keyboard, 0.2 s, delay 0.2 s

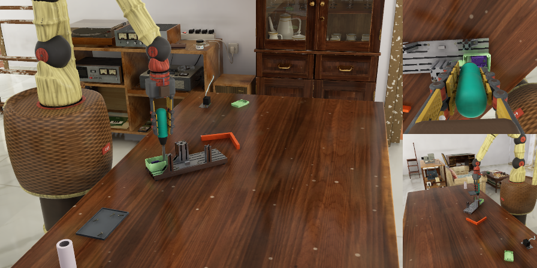R -163 634 1557, -3 100 -1, -91 -3 -41, 36. Base. Camera 809, -2 39 92, 100 4 0

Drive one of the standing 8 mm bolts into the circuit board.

> f1 x36
